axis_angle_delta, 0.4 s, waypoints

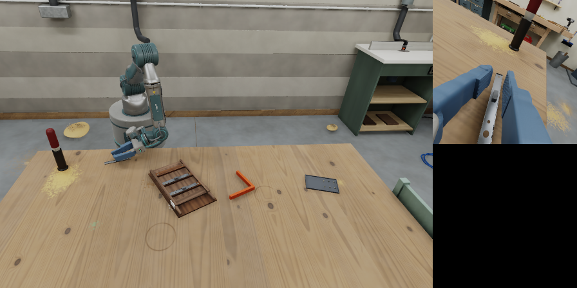R 490 -54 802, 25 -91 -32, -95 -29 8, 22. Base. Camera 1668 285 1654, -82 12 -56, 12 99 3

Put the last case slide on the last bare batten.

position: 0.0 -0.1 -1.5; rotation: -0.57 0.82 -0.01 0.8
